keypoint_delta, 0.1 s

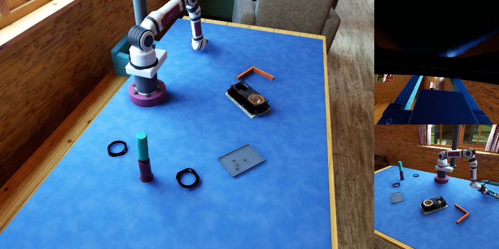R 77 801 1530, 5 38 92, -100 0 6, 62. Camera 814, 0 71 71, 100 0 0

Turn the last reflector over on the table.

R500500500495500500504500500
